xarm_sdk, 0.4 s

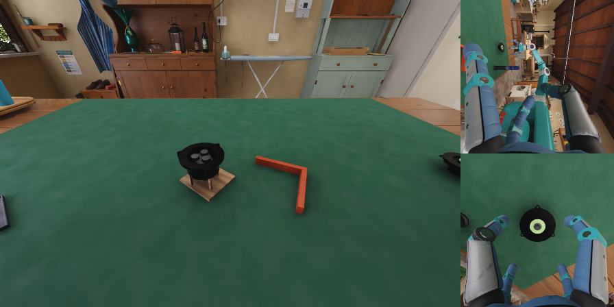R 450 -625 133, 0 0 -100, 5 -100 0, 110, tips 0 -62 123, 61 0 123, 0 61 123, -62 0 123. L 421 135 400, 0 -100 0, 71 0 71, 18, tips 0 16 124, 95 0 110, 0 -15 123, -96 0 109. Base. Head -3 35. Camera 165 -5 289, 82 -5 -58, -6 -100 0
right.set_servo_cartesian([449.8, -625.0, 133.5, -179.9, 0.2, 3.1])
right.set_gripper_position(740)
right.move_thumb(0.0, -61.8, 123.2)
right.move_index(61.2, 0.0, 123.1)
right.move_middle(0.0, 61.4, 123.1)
right.move_ring(-61.6, 0.0, 123.2)
left.set_servo_cartesian([420.8, 134.6, 400.1, 90.2, 45.1, 0.3])
left.set_gripper_position(120)
left.move_thumb(0.0, 16.0, 123.7)
left.move_index(94.6, 0.0, 110.0)
left.move_middle(0.0, -15.2, 123.5)
left.move_ring(-96.1, 0.0, 108.7)
base.move(0.0, 0.0, 0.0)
head.move(-3.3, 35.1)

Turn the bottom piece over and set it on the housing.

right.set_servo_cartesian([449.3, -625.0, 80.1, -179.9, 0.2, 3.0])
right.set_gripper_position(743)
right.move_thumb(0.0, -61.2, 122.8)
right.move_index(61.5, 0.0, 123.1)
right.move_middle(0.0, 61.9, 122.9)
right.move_ring(-61.4, 0.0, 123.1)
left.set_servo_cartesian([420.9, 134.6, 400.1, 90.2, 45.1, 0.3])
left.set_gripper_position(122)
left.move_thumb(0.0, 16.1, 123.6)
left.move_index(96.7, 0.0, 107.9)
left.move_middle(0.0, -15.7, 123.5)
left.move_ring(-95.3, 0.0, 109.4)
